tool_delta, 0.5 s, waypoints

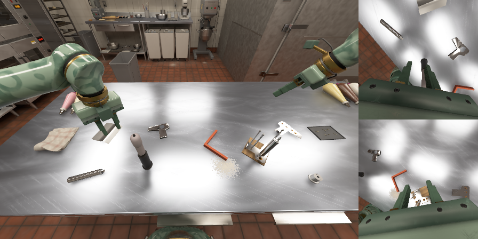R 395 262 403, -32 88 34, 80 6 60, 42. L -236 320 264, -7 100 -2, 72 6 69, 33. Base. Head 0 46. Camera 570, 0 72 69, 100 0 0

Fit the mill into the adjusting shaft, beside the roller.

R500500500 L514457548509502566504 B500500500 E500500
